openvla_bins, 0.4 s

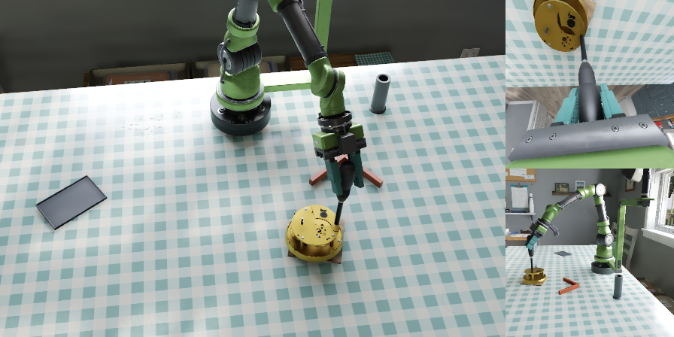R 198 34 1276, 22 93 28, 92 -29 25, 39. Camera 1974, 0 -65 -76

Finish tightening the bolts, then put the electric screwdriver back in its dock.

128 128 128 128 128 128 79
